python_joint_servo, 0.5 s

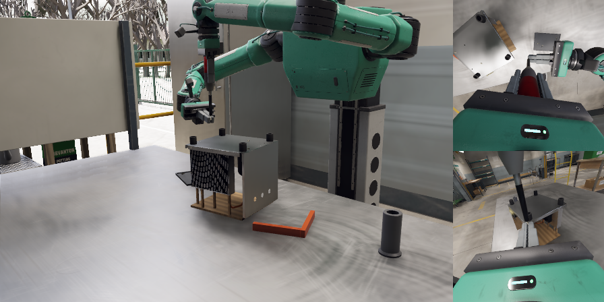R joints 40 66 -63 116 -31 28 -90, 511 -161 225, 26 95 -19, 97 -26 0, 2. L joints 97 -2 -83 84 96 -97 59, 514 -149 356, 0 -1 -100, -45 -89 1, 34. Torso joints 663. Camera 1343 864 438, -64 -73 -24, -75 67 -3
right.servo_j([0.698, 1.157, -1.091, 2.020, -0.536, 0.484, -1.562])
right.gripper.move(0.002)
left.servo_j([1.697, -0.027, -1.449, 1.464, 1.683, -1.690, 1.037])
left.gripper.move(0.034)
torso.move(0.663)

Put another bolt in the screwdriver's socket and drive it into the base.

right.servo_j([0.696, 1.157, -1.089, 2.020, -0.534, 0.484, -1.564])
right.gripper.move(0.000)
left.servo_j([1.702, -0.038, -1.454, 1.449, 1.686, -1.691, 1.413])
left.gripper.move(0.024)
